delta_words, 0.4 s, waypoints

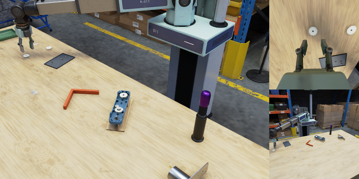R -601 686 1359, -9 99 9, 69 0 72, 44. Base. Camera 753, 0 58 81, 100 0 0

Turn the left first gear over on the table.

R left 28 down 16 away 28 tipnear 2 tipright 1 open 1
